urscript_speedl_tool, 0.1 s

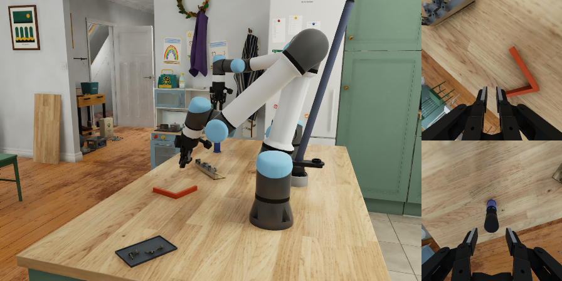R 46 247 2058, -1 100 0, -60 0 -80, 50. L -112 390 1379, -26 88 40, 21 45 -87, 16. Camera 522, 0 21 98, 100 -1 0

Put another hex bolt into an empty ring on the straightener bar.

speedl(in_tool([0.000, -0.001, 0.000, 0.00, 0.00, 0.00]), a=5) # right
rq_move(104) # right
speedl(in_tool([-0.134, 0.162, -0.075, 0.06, -0.09, -1.27]), a=5) # left
rq_move(207) # left
